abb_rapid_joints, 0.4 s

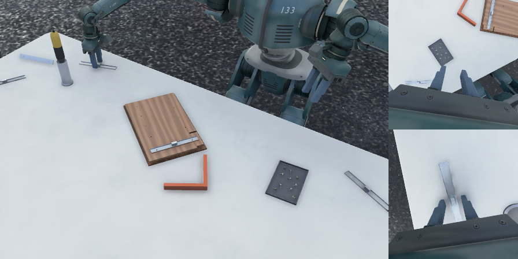R joints 99 93 -117 72 -85 73 -130, 312 -663 778, 0 0 -100, 95 31 0, 38. L joints 104 70 -72 122 -74 96 16, 384 252 1043, 24 -20 -95, -64 -77 0, 35. Torso joints 306. Base. Camera 1269 422 1692, -62 -38 -68, -53 85 1
T_ROB_R: MoveAbsJ [98.9,92.7,-116.8,71.9,-84.8,72.9,-130.0], vmax, fine, tool0;
T_ROB_R: g_MoveTo 38.2;
T_ROB_L: MoveAbsJ [103.6,69.7,-72.1,121.7,-73.9,95.6,15.9], vmax, fine, tool0;
T_ROB_L: g_MoveTo 35.5;
Set_torso [306.1];
Set_base [0.0,0.0,0.0];

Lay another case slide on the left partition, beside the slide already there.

T_ROB_R: MoveAbsJ [97.8,91.9,-117.8,71.0,-83.6,71.0,-130.4], vmax, fine, tool0;
T_ROB_L: MoveAbsJ [103.6,69.5,-72.2,121.6,-73.9,95.7,16.0], vmax, fine, tool0;
Set_base [0.1,-0.1,0.0];
